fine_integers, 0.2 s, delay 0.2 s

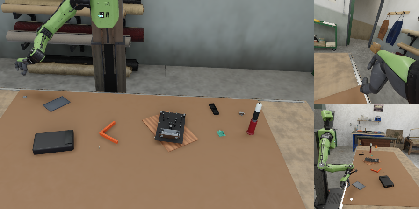R 314 -562 921, 10 -38 -92, -70 -68 21, 18, tips 17 24 107, 17 70 108, 7 43 74, -10 41 65. Base. Camera 2048 151 1953, -79 10 -60, 9 100 4
31361,-56218,92061,25975,-10396,3410,1800,1719,2378,10673,1699,7020,10812,660,4335,7374,-977,4070,6549,0,0,0

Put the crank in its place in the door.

33124,-55188,92534,26511,-9999,3638,1814,1719,2409,10751,1701,7024,10808,659,4336,7383,-979,4080,6506,0,0,-36
